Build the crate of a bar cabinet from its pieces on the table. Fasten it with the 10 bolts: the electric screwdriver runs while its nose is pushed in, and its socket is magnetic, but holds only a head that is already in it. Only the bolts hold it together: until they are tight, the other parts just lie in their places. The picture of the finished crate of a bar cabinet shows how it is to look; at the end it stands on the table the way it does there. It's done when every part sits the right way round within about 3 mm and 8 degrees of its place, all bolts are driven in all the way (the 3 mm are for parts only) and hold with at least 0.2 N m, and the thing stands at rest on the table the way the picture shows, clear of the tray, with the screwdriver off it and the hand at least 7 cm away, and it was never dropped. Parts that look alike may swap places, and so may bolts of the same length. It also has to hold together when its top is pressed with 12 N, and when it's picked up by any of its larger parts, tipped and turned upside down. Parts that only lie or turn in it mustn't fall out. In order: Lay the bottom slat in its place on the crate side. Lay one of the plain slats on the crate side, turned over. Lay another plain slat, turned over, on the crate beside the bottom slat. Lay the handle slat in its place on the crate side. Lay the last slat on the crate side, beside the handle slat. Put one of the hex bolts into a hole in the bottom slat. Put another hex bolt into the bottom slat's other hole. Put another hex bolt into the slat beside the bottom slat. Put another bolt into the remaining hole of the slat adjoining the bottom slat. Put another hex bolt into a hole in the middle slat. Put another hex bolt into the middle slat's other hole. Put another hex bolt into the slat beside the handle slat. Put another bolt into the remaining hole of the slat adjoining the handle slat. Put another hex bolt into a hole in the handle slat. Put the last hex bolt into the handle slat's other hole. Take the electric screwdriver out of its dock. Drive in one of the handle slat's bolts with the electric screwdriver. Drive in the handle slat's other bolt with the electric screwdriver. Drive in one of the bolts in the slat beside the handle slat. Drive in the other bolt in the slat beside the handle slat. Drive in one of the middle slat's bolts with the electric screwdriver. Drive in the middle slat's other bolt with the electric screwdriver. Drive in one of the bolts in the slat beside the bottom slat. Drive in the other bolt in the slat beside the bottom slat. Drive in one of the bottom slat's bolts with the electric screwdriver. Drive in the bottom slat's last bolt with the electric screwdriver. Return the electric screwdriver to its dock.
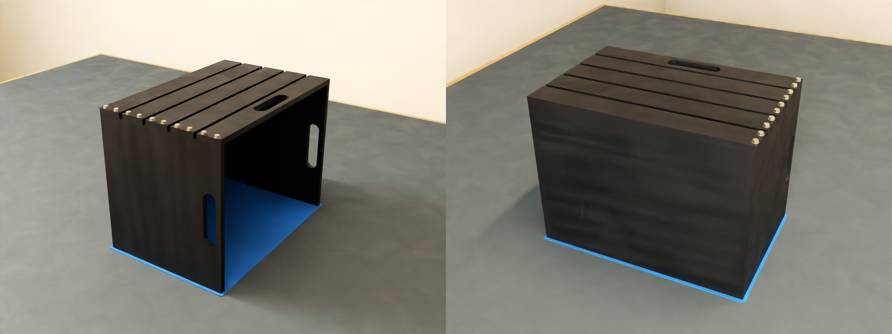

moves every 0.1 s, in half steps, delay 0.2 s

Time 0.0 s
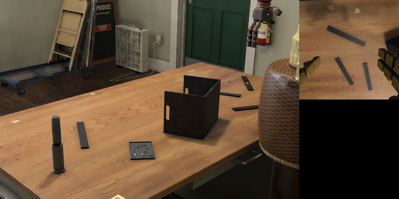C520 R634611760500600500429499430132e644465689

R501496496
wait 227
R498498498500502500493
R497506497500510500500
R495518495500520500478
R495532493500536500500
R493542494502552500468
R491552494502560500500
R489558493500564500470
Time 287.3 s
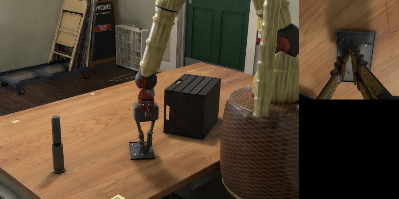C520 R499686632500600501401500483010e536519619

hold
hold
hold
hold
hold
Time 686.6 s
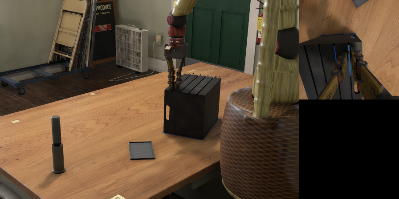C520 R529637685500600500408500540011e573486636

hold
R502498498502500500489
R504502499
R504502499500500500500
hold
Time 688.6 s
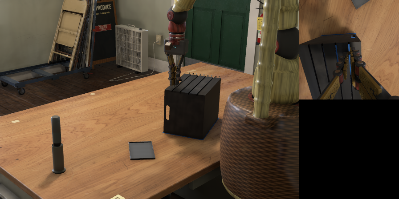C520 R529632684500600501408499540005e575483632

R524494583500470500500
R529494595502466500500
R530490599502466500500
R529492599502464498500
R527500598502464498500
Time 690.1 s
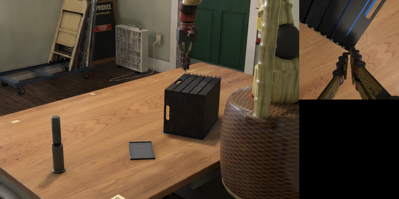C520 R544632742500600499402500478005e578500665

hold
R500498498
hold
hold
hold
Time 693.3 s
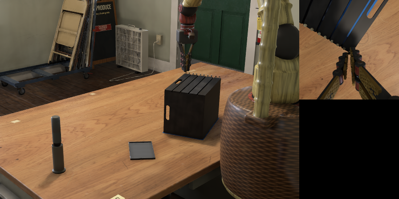C520 R545634741500600500402500478005e578500665

R498504498
R498506498
R500498498
hold
hold
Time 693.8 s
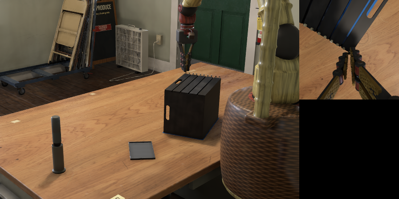C520 R544634742501600500402500478005e578501666

hold
hold
hold
hold
hold
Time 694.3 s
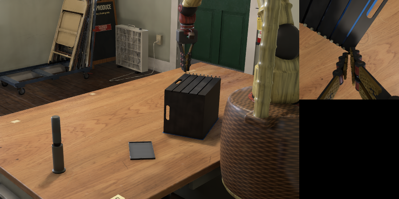C520 R544634742500600500402500478005e578501665

R498496498
hold
R499494496
R501496496
hold
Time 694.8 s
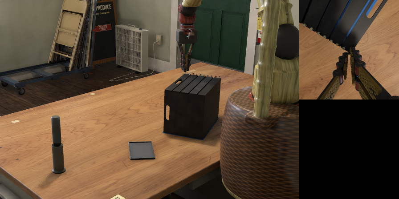C520 R544634742500600500402500478005e578501665

R501500496
R500502498
R500504498
R499506496
R499510496
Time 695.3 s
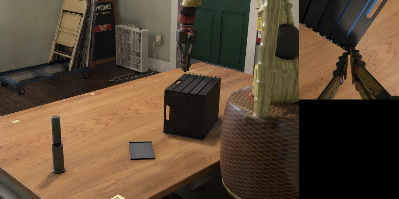C520 R544634742500600500402500478005e578501665

R500498498
hold
hold
hold
hold
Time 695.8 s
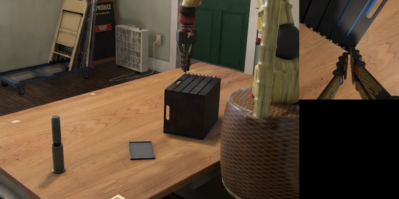C520 R544634742500600500402500478005e578501665

hold
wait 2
R499496496
hold
R501496496
hold
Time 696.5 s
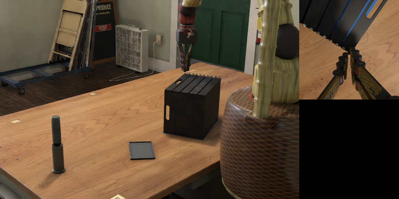C520 R544634741500600500402500478005e578501665

R501498496
R501500496
R501502496
R500502498
R500502498
R500502498
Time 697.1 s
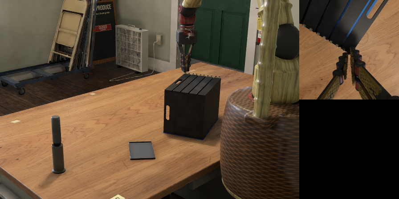C520 R544635741500600500402500478005e578501665

R501502496
R501500494
hold
R501498496
hold
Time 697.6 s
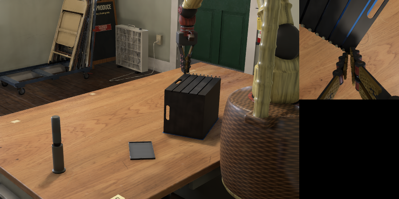C520 R544636741500600500402500478005e578501666

hold
hold
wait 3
R501496496
R502496498
hold
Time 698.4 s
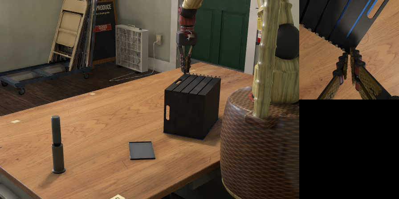C520 R544636741500600500402500478005e578501666

hold
R503498497
hold
hold
hold
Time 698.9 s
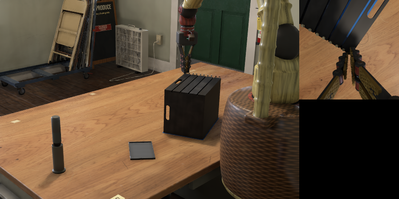C520 R544636741500600500402500479005e578501666

hold
hold
hold
hold
R502498498500500500514
R502498498500500500506
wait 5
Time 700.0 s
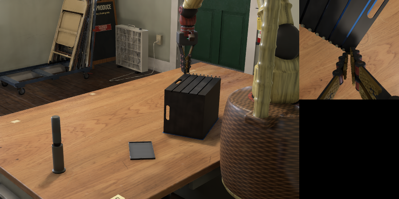C520 R544636741500600500402500479008e578501666

hold
R499496496
hold
hold
R500496498
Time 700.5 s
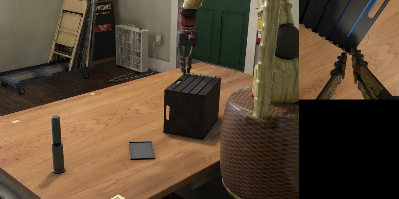C520 R545636741500600500402500479012e578501666

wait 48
R500492498
R502478498
R501462494500498500504
R484458470500486500500
R460464442500472500509
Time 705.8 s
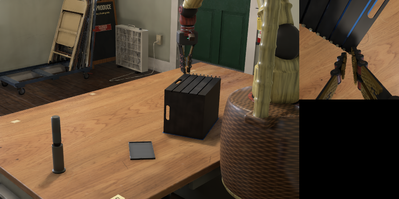C520 R545635741500600500402500479012e578501665

R436474422500464500500
R423482415500460500511
R423488415500458500500
R427490417498458500504
R427490417498458500500
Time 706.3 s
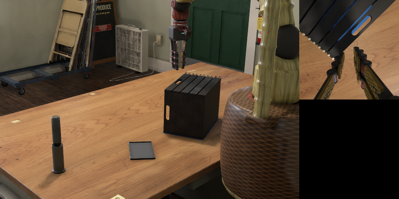C520 R533627727500600500411500455026e575493655

R427492415498458500504
R431492416500458502500
R435494415500458502504
R433492415498458502500
R431488414498460502504
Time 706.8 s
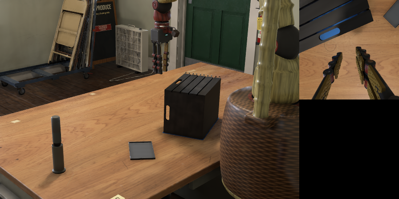C520 R511626703500600501437501422036e565489641

R429490414498460502500
R430494412498458502505
R432496412498458500500
R431498414500458502500
R429498416500458502500
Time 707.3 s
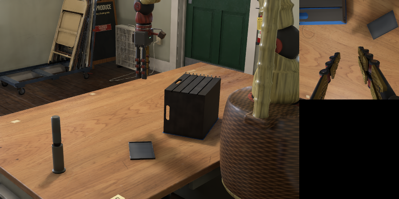C520 R494624682500600500467500405049e559488632

R428498414498460502500
R428498414498460502500
R429498414498458502500
R431498414500458502500
R431498416500458502500
